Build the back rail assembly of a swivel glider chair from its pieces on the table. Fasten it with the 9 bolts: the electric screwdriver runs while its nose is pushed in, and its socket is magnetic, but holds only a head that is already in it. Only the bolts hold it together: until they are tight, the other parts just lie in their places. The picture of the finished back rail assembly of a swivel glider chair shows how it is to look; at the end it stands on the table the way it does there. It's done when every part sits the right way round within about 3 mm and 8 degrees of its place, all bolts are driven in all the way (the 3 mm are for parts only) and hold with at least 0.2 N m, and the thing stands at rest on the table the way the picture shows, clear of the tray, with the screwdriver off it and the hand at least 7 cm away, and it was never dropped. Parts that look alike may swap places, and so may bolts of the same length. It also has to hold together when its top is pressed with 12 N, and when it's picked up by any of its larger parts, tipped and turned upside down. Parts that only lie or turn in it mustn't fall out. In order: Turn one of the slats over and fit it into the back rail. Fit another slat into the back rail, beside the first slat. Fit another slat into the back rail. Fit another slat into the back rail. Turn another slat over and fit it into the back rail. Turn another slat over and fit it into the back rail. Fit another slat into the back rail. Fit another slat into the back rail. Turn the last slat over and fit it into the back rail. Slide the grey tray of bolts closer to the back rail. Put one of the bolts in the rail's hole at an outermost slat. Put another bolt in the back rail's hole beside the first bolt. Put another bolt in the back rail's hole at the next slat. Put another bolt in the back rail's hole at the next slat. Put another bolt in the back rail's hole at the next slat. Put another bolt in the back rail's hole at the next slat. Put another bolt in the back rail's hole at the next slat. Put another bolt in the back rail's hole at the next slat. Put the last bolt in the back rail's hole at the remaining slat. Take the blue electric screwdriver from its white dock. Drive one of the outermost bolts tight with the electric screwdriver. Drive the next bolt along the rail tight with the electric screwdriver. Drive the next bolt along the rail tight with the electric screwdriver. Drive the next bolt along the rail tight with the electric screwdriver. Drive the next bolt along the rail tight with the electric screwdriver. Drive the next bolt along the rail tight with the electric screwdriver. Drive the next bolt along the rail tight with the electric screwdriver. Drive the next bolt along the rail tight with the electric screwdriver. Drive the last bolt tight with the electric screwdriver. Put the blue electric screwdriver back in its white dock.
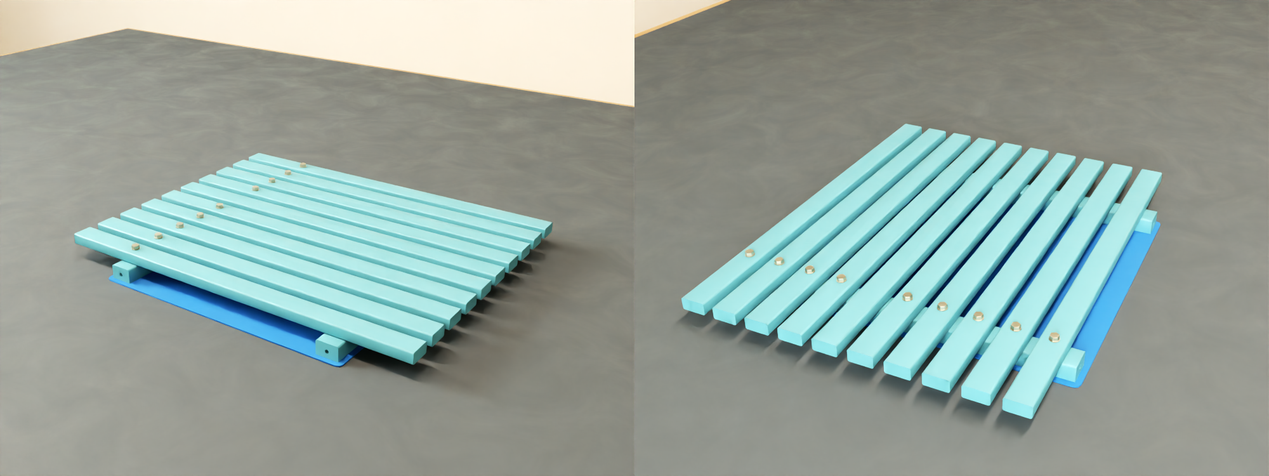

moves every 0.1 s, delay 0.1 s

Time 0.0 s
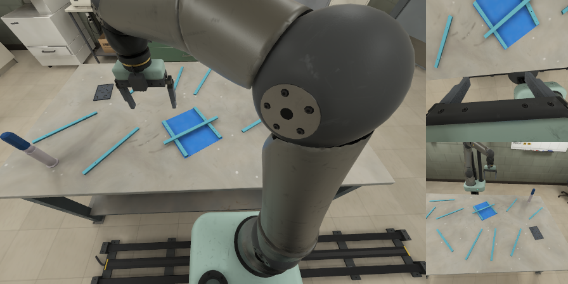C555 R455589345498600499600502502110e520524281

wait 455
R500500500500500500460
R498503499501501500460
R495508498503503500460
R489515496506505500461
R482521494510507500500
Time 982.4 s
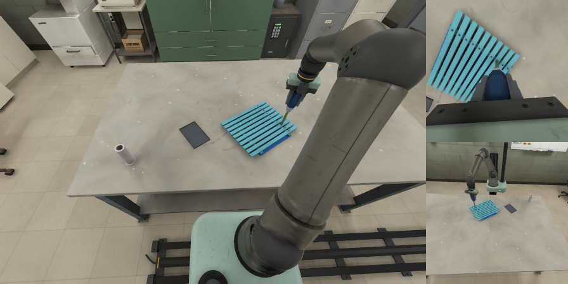C555 R586630393498600500596502472033e562539312

hold
hold
R501504500
hold
R500504500
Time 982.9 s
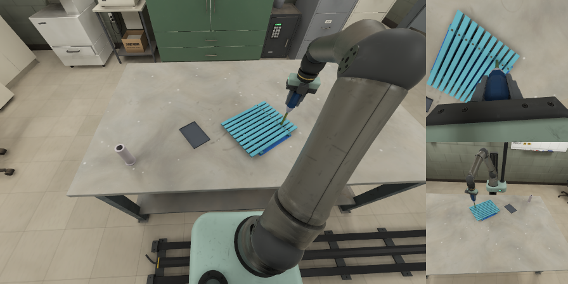C555 R586630393498600500596502472033e562539312

hold
hold
hold
R500504500
hold
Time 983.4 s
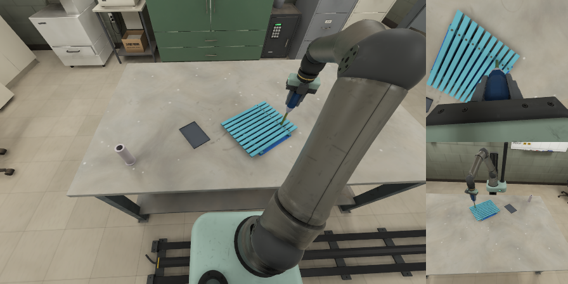C555 R586630393498600500596502472033e562539312

hold
R500504500
hold
hold
hold
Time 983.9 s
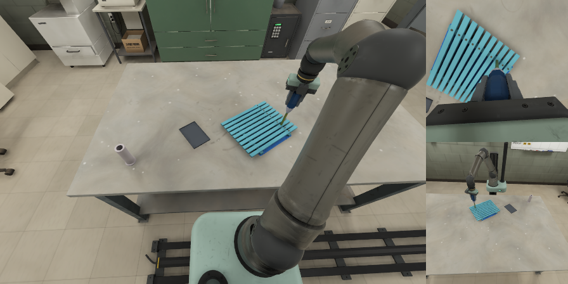C555 R586631393498600500596502472033e562539312

R500504500
hold
hold
R500504500
hold
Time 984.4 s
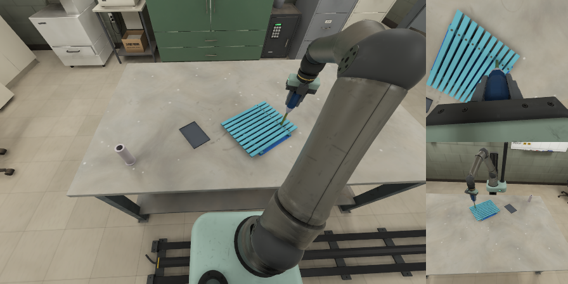C555 R586631393498600500596502472033e562539312

hold
R500504500
hold
hold
R500504500
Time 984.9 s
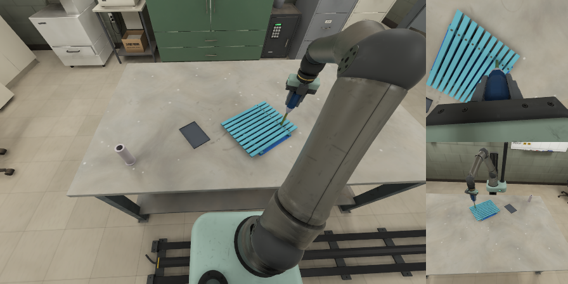C555 R586631393498600500596502472033e562539312

hold
hold
R501504500
hold
hold
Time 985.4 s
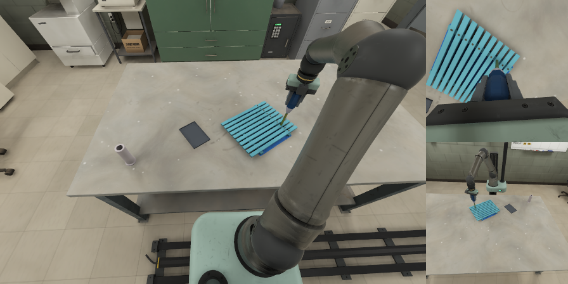C555 R586631393498600500596502472033e562539312

R500504500
hold
R500504500
hold
hold
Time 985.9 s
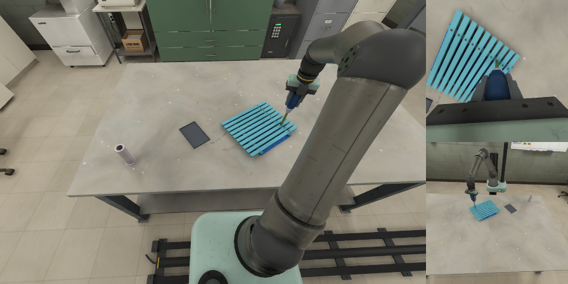C555 R586631393498600500596502472033e562539312

hold
R501504500
hold
hold
hold
